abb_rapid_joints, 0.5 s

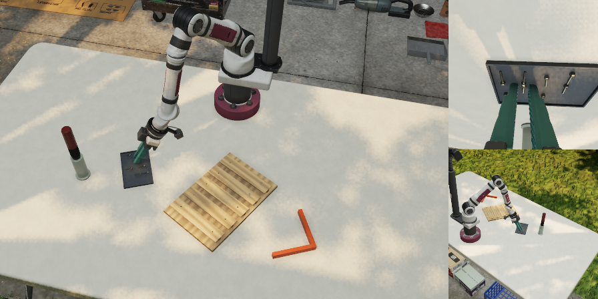R joints 27 43 120 -115 24 141, 342 -267 18, 18 -47 -87, 93 36 0, 14. Camera 1216 227 1241, -62 -14 -77, -23 97 1
MoveAbsJ [27.2,43.2,120.4,-114.8,23.7,141.4], vmax, fine, tool0;
g_MoveTo 14.0;

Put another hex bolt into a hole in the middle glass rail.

MoveAbsJ [27.2,43.4,120.4,-115.5,23.8,142.0], vmax, fine, tool0;
g_MoveTo 0.0;
